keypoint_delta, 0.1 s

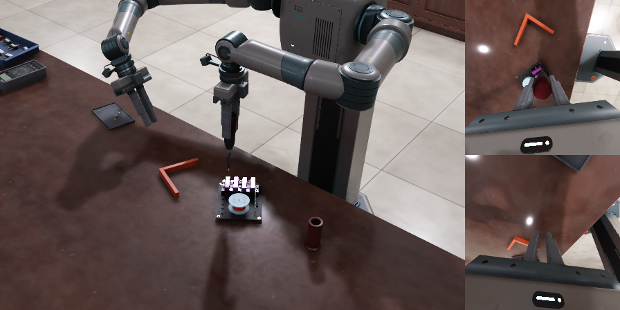R -243 1136 1714, 42 84 -33, 60 2 80, 18. L 15 1001 1471, 0 100 0, 42 0 91, 37. Base. Camera 1217, 1 60 80, 100 -2 0

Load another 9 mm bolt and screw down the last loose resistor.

R465501531473520525471519527 L510513490496500491504500509 B500500500
